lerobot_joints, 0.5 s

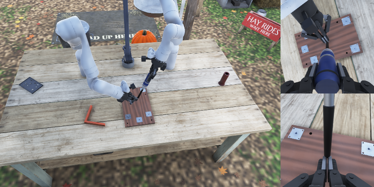R joints 8 46 -12 111 -63 41 144, 409 -1 831, -18 68 -71, 97 25 0, 2. L joints 83 19 78 115 -46 61 -57, 388 91 1006, 8 -35 -93, -95 26 -18, 34. Camera 1171 -114 1844, -61 12 -78, 15 99 3
{"right_j1.pos": 7.8, "right_j2.pos": 46.5, "right_j3.pos": -12.4, "right_j4.pos": 111.4, "right_j5.pos": -63.0, "right_j6.pos": 41.0, "right_j7.pos": 144.2, "right_grip.pos": 2, "left_j1.pos": 83.1, "left_j2.pos": 19.2, "left_j3.pos": 77.6, "left_j4.pos": 115.2, "left_j5.pos": -45.6, "left_j6.pos": 61.4, "left_j7.pos": -57.1, "left_grip.pos": 40}

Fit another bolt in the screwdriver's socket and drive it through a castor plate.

{"right_j1.pos": 6.6, "right_j2.pos": 45.5, "right_j3.pos": -12.1, "right_j4.pos": 111.6, "right_j5.pos": -62.0, "right_j6.pos": 42.3, "right_j7.pos": 144.1, "right_grip.pos": 20, "left_j1.pos": 84.7, "left_j2.pos": 17.6, "left_j3.pos": 79.2, "left_j4.pos": 114.6, "left_j5.pos": -43.7, "left_j6.pos": 62.0, "left_j7.pos": -58.7, "left_grip.pos": 1}
